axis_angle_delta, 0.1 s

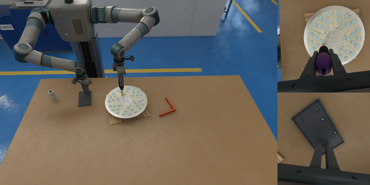R 487 88 15, 0 0 -100, -55 -83 0, 11. L 561 374 194, 0 0 -100, 96 27 0, 35. Base. Camera 1496 468 1109, -67 2 -74, 3 100 0

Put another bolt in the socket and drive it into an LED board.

right position: 0.1 0.0 -0.1; rotation: 0.95 -0.07 0.31 0.1; gripper: 1.1
left position: 0.0 0.0 0.0; rotation: -0.20 -0.98 0.05 0.4; gripper: 0.0
base: 0.0 0.0 0.0
